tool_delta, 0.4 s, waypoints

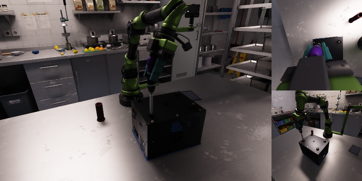R 47 177 499, -35 92 -17, -40 2 92, 34. Camera 524, -1 42 91, 100 3 0

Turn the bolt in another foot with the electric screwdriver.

R499500501500500500466
